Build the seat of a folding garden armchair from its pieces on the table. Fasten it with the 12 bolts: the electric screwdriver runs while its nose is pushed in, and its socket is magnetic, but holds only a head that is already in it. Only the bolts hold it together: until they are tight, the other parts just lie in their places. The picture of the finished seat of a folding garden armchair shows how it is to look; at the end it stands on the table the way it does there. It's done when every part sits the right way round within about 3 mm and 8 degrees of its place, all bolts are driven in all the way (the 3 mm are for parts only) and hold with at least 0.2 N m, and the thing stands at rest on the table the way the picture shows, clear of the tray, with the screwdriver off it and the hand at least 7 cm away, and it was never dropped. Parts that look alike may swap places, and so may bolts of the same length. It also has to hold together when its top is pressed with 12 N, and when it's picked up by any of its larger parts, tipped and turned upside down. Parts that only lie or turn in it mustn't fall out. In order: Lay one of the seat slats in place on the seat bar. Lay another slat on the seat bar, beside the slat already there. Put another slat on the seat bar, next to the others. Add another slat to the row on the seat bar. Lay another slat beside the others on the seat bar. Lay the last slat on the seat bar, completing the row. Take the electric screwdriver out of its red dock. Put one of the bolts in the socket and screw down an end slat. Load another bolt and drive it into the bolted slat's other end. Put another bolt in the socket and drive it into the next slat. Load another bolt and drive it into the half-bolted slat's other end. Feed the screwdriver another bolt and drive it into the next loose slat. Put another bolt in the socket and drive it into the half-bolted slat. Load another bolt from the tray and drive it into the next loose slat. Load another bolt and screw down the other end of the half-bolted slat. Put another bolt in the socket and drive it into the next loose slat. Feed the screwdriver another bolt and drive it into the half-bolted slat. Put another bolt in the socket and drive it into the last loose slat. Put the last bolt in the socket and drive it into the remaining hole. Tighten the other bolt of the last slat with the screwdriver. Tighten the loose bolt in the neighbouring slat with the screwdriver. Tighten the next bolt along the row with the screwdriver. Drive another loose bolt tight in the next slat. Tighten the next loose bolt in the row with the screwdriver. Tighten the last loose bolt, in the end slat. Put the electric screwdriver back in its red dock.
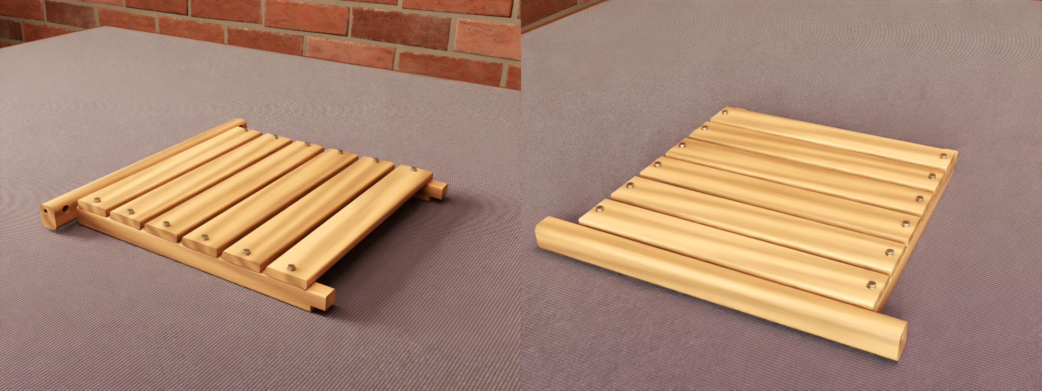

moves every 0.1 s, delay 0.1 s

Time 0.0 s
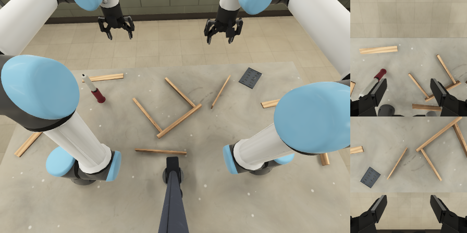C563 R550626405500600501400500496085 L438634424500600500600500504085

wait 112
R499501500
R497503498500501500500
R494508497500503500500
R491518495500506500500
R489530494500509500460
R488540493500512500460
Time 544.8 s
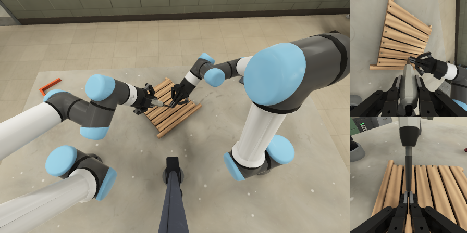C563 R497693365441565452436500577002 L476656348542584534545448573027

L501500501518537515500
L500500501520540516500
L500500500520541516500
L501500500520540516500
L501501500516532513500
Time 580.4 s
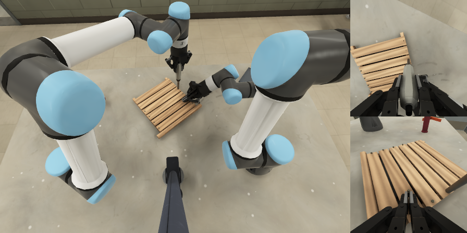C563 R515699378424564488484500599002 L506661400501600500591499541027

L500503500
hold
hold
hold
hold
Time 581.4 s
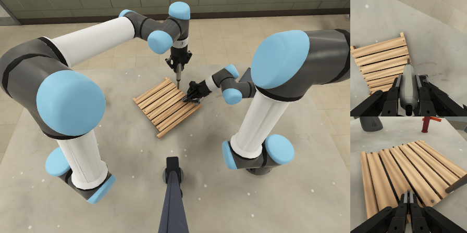C563 R515699378424564488484500599002 L506661400501600500591499541027

hold
hold
L500503500
hold
L500504500
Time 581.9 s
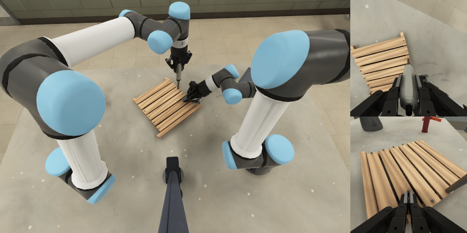C563 R515699378424564488484499599002 L506661400501600500591499541027

hold
L500504500
hold
hold
hold
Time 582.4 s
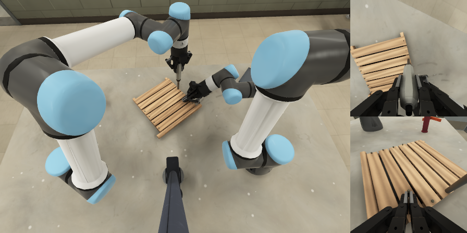C563 R515699378424564488484500599002 L506662400500600500591500541027

hold
L500504500
hold
hold
hold
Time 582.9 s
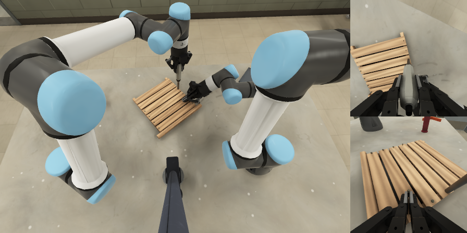C563 R515699378424564488484500599002 L506662400500600500591500541027

hold
L499504499
hold
hold
hold
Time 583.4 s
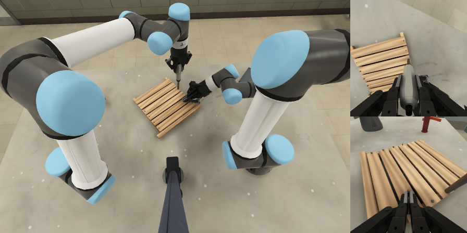C563 R515699378424564488484500599002 L506662400501600500591499541027

L500504500
hold
L500504500
hold
hold
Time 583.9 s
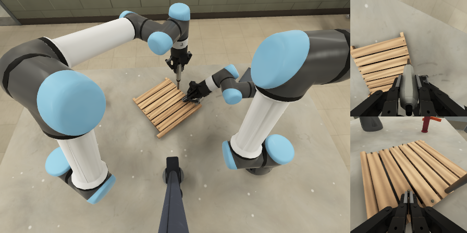C563 R515699378424564488484500599002 L506662400501600500591499541027

hold
L500504500
hold
hold
hold
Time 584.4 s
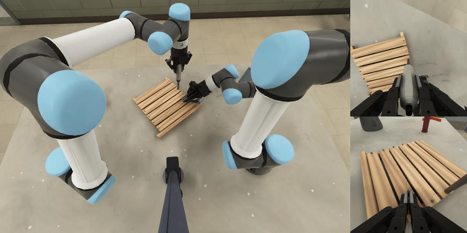C563 R515699378424564488484499599002 L506662400500600500591500541027

L500504500
hold
hold
hold
hold
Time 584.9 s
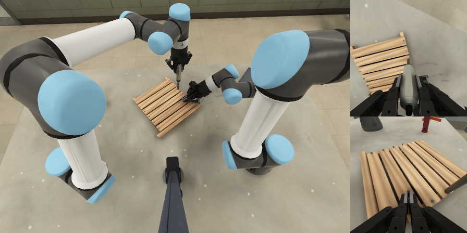C563 R515699378424564488484499599002 L506662400500600500591500541027

hold
hold
hold
hold
hold
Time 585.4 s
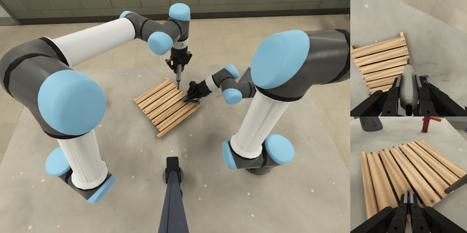C563 R515699378424564488484499599002 L506662400500600500591500541027

hold
hold
hold
hold
hold
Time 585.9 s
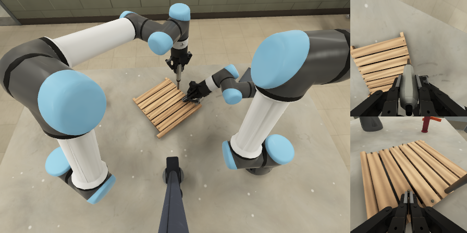C563 R515699378424564488484499599002 L506662400500600500591500541027

hold
hold
hold
hold
L500502500
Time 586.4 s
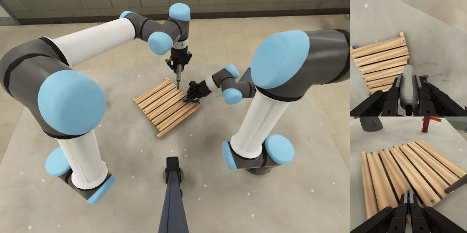C563 R515699378424564488484500599002 L506662400500600500591500541027

L500500500
L499496500
L499492499
L497485498500500499500
L494478496500500497500
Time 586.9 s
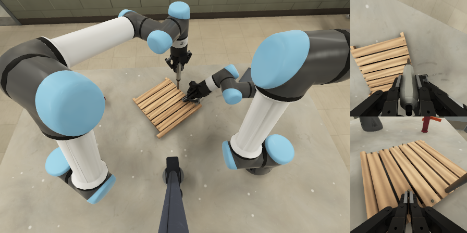C563 R515699378424564488484499599002 L506661400501600500591499541027

R499503500 L485475488500499491500
R499502500 L476475479500499484500
R499499499 L468477469502499478500
R499496499 L463482462504500476500
R499491500 L467490460505500477500
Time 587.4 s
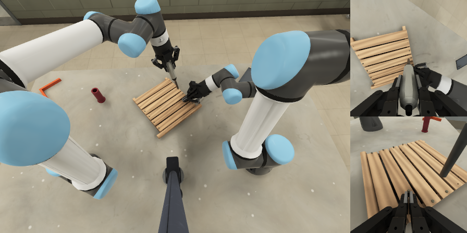C563 R515699378424564488484500599002 L496649391523597501588478542027

R500488501 L475497462505500480500
R500489501 L485504471504501487500
R500490500 L494507482502501493500
R500493500 L501508492501500497500
R500496500 L503507498
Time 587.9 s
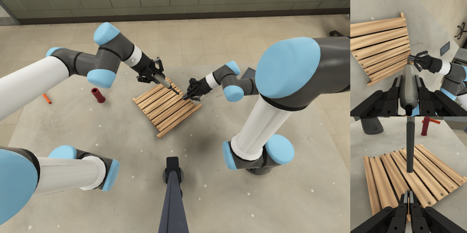C563 R515694378424564488484499599002 L484648374552585508577449539027

R500498500 L503505500
R500499500 L502503501
L501502501
L501502500
L501501500500500499500
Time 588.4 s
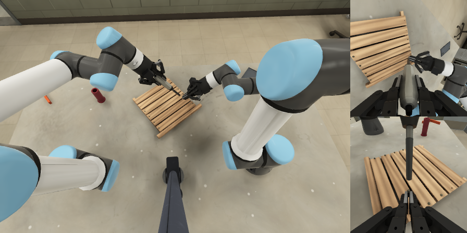C563 R515693378424564488484500599002 L485651374553584509576448539027

L501500500
hold
hold
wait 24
L501500500500500501500
L503500500
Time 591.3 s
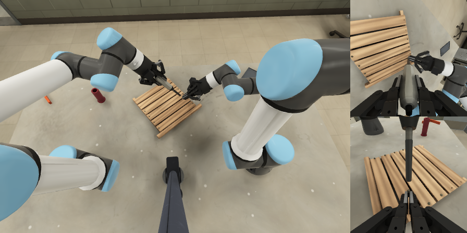C563 R515693378424564488484500599002 L486652374553584509576448539027

L505500501499500502500
L506500501499500502500
L506501501500500502500
L506501501500500502500
L506500501499500503500
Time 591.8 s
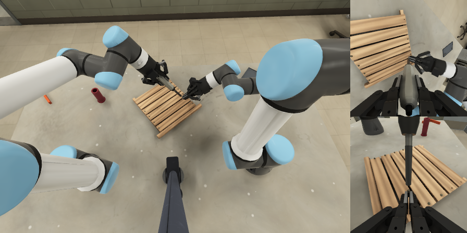C563 R515693378424564488484500599002 L488652374550586508578451539027

L506500501
R500499500 L505501501500500501500
L503502501500500501500
L501502501
L501502500
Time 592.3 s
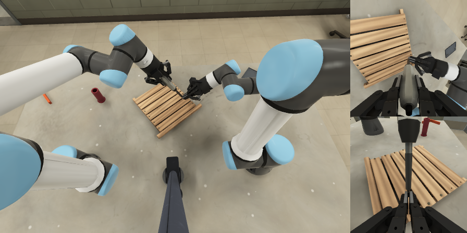C563 R515692378424564488484500599002 L491653375546588507580455540027

L501501500
L501500501499499500500
L500500501495491499500
L500501500490480498500
L500501499486472497500
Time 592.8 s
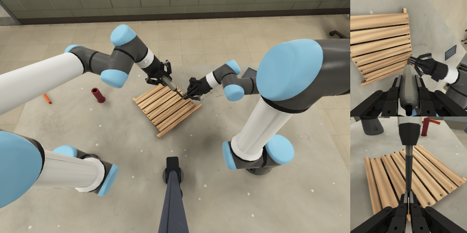C563 R515693378424564488484500599002 L491654375546588507575457550027

L501501499484469497500
L500500499488476498500
L500500500494488499500
L500501500504508501500
L501500500514528503500
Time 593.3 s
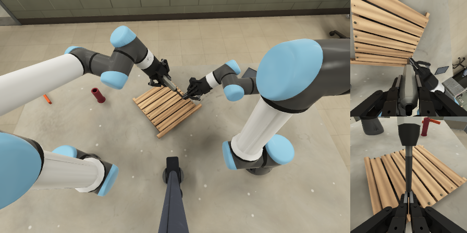C563 R515693378425564488484500599002 L492654374546588508548468582027

L501500500520539504500
L501501500521542504500
L500501500521542504500
L500500500521542504500
L500500500517533503500
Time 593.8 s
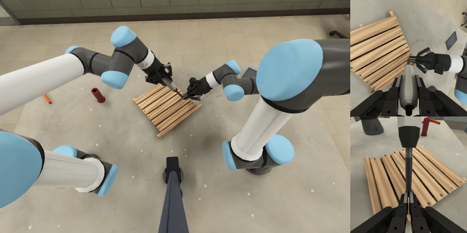C563 R515693378424564488484500599002 L492654375546588507588453511027

L500500500510520502500
L500500500500502501500
L500500500491484499500
L500500500486474498500
L500500500485472498500
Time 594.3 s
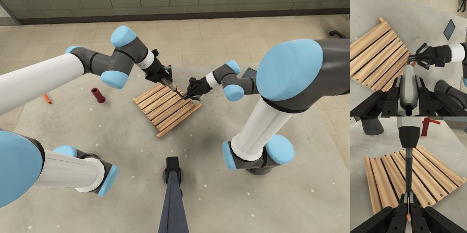C563 R515693378425564488483500599002 L492655375547588507588453502027

L500500500487476498500
L499501500491482498500
L500501500494489499500
hold
hold
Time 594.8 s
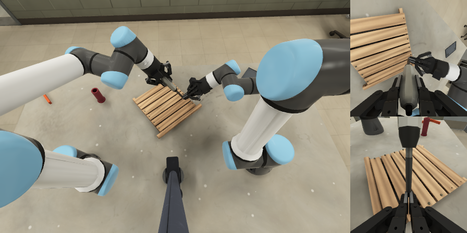C563 R515693378425564488484500599001 L492655375547588507580455539027

hold
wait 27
R500499500500500501514 L500500500
R500500500500500500509
hold
R500500500500500500500 L500498500
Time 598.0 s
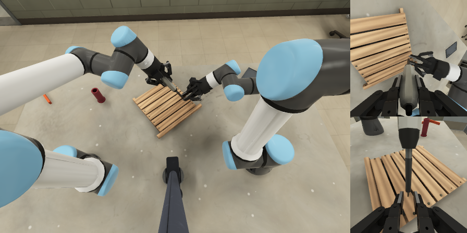C563 R515692378424564488484499599021 L492655375546588507580455539027

hold
R501499500
R503498500 L499498500
R508493501 L498496499
R512488502 L496493499
